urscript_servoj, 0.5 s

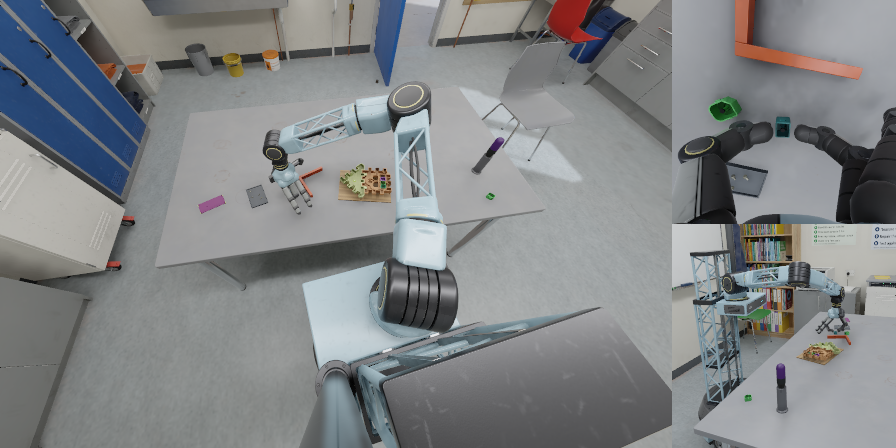R joints 26 79 70 103 -84 68 -129, 681 227 21, 0 0 -100, -92 -39 0, 25, tips 0 -26 158, 30 125 157, 0 23 160, -30 124 157. Torso joints 504. Base. Camera 3 186 877, 47 -13 -88, -26 -96 0
servoj([0.4455, 1.3834, 1.2229, 1.7963, -1.4580, 1.1918, -2.2504])
rq_move(213)
set_thumb([0.000, -0.026, 0.158])
set_index([0.030, 0.125, 0.157])
set_middle([0.000, 0.023, 0.160])
set_ring([-0.030, 0.124, 0.157])
set_torso([0.504])
set_base([0.000, 0.000, 0.0000])

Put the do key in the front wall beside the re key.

servoj([0.4461, 1.3835, 1.2209, 1.7979, -1.4604, 1.1898, -2.2492])
rq_move(231)
set_thumb([0.000, -0.020, 0.158])
set_middle([0.000, 0.018, 0.160])
set_ring([-0.030, 0.124, 0.158])
set_base([0.000, 0.000, 0.0001])
